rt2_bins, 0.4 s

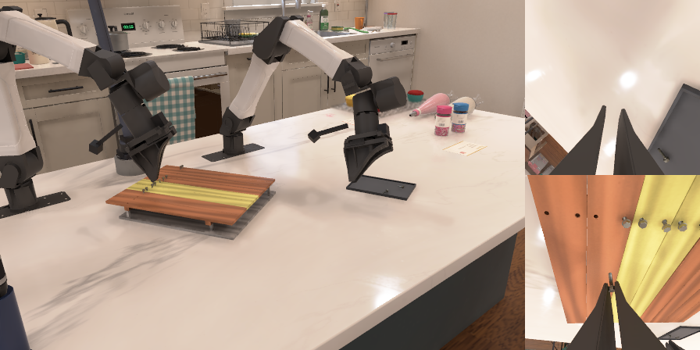R 294 -67 847, 34 32 -89, -75 67 -5, 6. L 521 329 809, 46 -35 -81, -26 82 -51, 13. Camera 1176 -420 1209, -75 55 -37, 60 80 -3

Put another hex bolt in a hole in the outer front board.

0 111 103 122 118 148 99 255 157 190 119 199 117 96 211
